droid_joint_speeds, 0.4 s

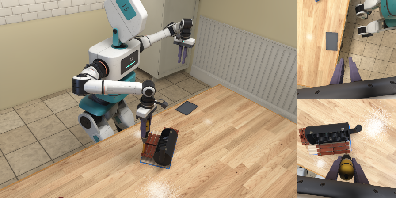R joints 127 59 -122 96 -72 89 31, 461 -357 187, 0 0 -100, 0 -100 0, 36. L joints 114 60 -79 109 -66 115 -35, 372 291 298, 0 -1 -100, -100 0 0, 17. Torso joints 281. Base. Camera 935 -1310 1094, -37 75 -55, 88 48 6

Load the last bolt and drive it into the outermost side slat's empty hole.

[0.00, 0.00, 0.00, 0.00, 0.00, 0.00, 0.00, 0.80, 0.00, 0.00, 0.00, 0.00, 0.00, 0.00, 0.00, 0.87, 0.000, 0.000, 0.000, 0.000]
